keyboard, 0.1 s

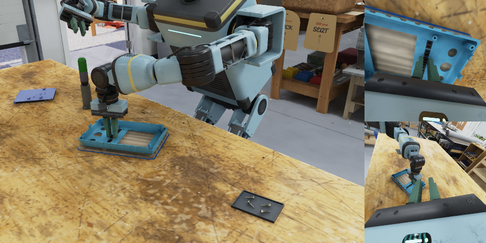R -369 261 1288, 32 34 -88, -76 -47 -45, 18. L -244 565 1078, 0 100 0, -97 0 25, 12. Base. Camera 597, 0 44 90, 100 1 0

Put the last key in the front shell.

L> f1 x12
